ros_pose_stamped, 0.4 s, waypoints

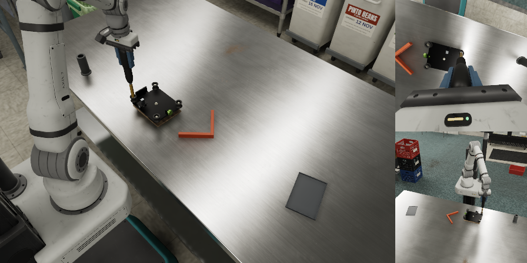R 453 258 215, -1 -1 -100, -29 96 0, 34. Base. Camera -43 -594 923, 47 46 -75, 70 -72 -1
pose: {position: {x: 0.4532, y: 0.2580, z: 0.2154}, orientation: {x: 0.147, y: -0.989, z: 0.002, w: 0.006}}
gripper: {position: 0.0341}
base: {forward: 0.0000, left: 0.0000, turn_left: 0.000}

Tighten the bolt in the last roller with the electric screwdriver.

pose: {position: {x: 0.4525, y: 0.2585, z: 0.2108}, orientation: {x: 0.147, y: -0.989, z: 0.003, w: 0.008}}
gripper: {position: 0.0003}
